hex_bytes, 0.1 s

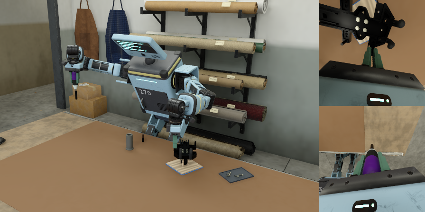R -561 511 2055, 0 100 -2, -95 0 31, 34. L 89 683 1441, 1 100 0, -6 0 -100, 6. Base. Camera 822, 0 31 95, 100 -2 0

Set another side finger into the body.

800800800800800800FF68017F480D800800800FEF800800800
